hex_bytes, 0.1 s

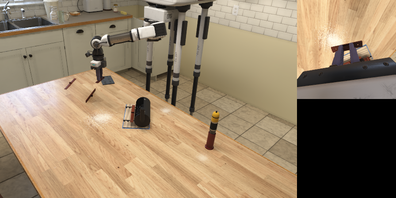R -279 665 1405, 0 100 0, 33 0 95, 17. Base. Camera 891, 2 50 87, 100 -4 0

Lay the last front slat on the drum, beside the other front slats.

7C78267C67FC801856E87800800800
